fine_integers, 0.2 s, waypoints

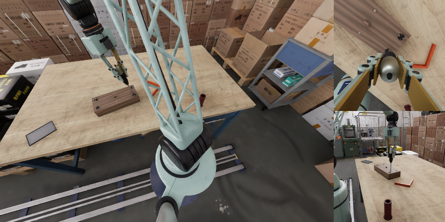R 557 -211 217, -22 -7 -97, 1 -100 7, 35. Base. Camera 16 149 668, 29 -49 -82, -86 -51 0
55654,-21120,21748,30547,83,-3387,3490,0,0,0

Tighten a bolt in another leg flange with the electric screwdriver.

54641,-21370,21848,30756,86,-2756,2320,8,6,1
